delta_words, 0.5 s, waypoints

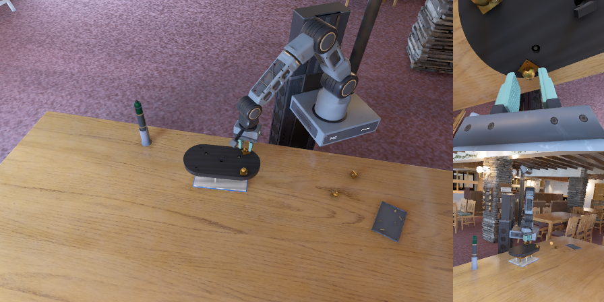R 90 943 910, 0 100 0, -93 0 38, 31. Base. Camera 1088, 1 73 68, 100 -1 0

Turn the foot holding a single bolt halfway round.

R right 1 down 2 cw 1 open 1 B500500500
